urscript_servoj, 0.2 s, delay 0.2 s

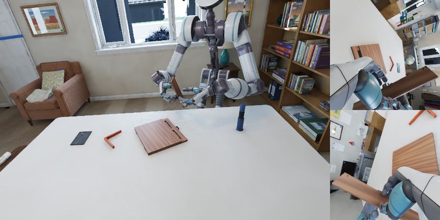R joints 31 23 -15 111 66 -56 81, 670 -19 239, 1 100 -2, 82 -2 -57, 24, tips 22 38 152, 30 79 154, 6 85 154. L joints 31 26 -16 109 71 -54 80, 672 35 239, 0 -100 0, -82 0 58, 46, tips 22 -24 153, 30 -91 154, 6 -92 155. Torso joints 514. Base. Camera 1666 562 760, -72 -50 -49, -53 85 -9
servoj([0.5342, 0.4010, -0.2692, 1.9306, 1.1554, -0.9837, 1.4128]) # right
rq_move(203) # right
set_thumb([0.022, 0.038, 0.152]) # right
set_index([0.030, 0.079, 0.154]) # right
set_middle([0.006, 0.085, 0.154]) # right
servoj([0.5372, 0.4539, -0.2792, 1.9104, 1.2427, -0.9421, 1.3907]) # left
rq_move(155) # left
set_thumb([0.022, -0.024, 0.153]) # left
set_index([0.030, -0.091, 0.154]) # left
set_middle([0.006, -0.092, 0.155]) # left
set_torso([0.514])
set_base([0.000, 0.000, 0.0000])

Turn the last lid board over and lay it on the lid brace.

rq_move(234) # right
set_thumb([0.024, 0.063, 0.143]) # right
set_index([0.029, 0.064, 0.149]) # right
set_middle([0.006, 0.075, 0.151]) # right
servoj([0.5300, 0.4725, -0.2616, 1.9058, 1.2763, -0.9458, 1.3677]) # left
rq_move(154) # left
set_thumb([0.022, -0.025, 0.153]) # left
set_middle([0.005, -0.091, 0.154]) # left
set_base([0.000, 0.000, -0.0001])
